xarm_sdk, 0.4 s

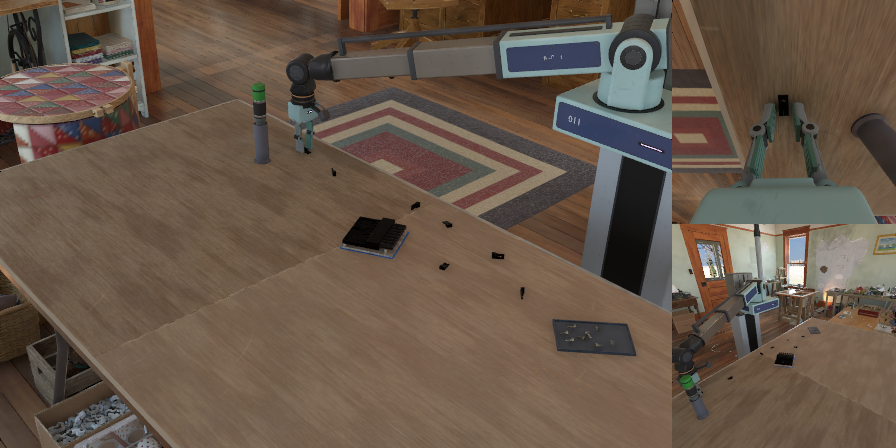R 424 -759 20, 0 0 -100, 100 4 0, 22. Base. Camera 1781 977 1040, -56 -66 -50, -76 65 -1
arm.set_servo_cartesian([424.3, -759.0, 19.9, -180.0, -0.1, 92.1])
arm.set_gripper_position(197)
base.move(0.0, 0.0, 0.0)

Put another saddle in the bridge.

arm.set_servo_cartesian([424.3, -759.0, 18.5, -180.0, -0.1, 92.1])
arm.set_gripper_position(82)
